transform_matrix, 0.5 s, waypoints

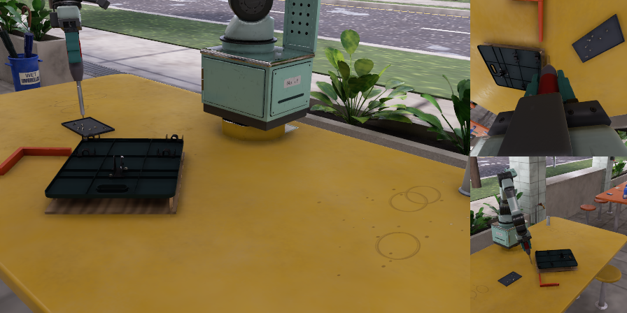R 419 -250 234, 9 22 -97, -52 -82 -23, 35. Camera 1030 854 479, -69 -61 -39, -67 74 2
matrix: 0.848 -0.522 0.094 0.419 -0.529 -0.821 0.216 -0.250 -0.035 -0.233 -0.972 0.234; gripper: 0.035

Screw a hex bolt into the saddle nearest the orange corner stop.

matrix: 0.992 -0.127 0.013 0.455 -0.127 -0.992 0.022 -0.183 0.010 -0.023 -1.000 0.234; gripper: 0.025
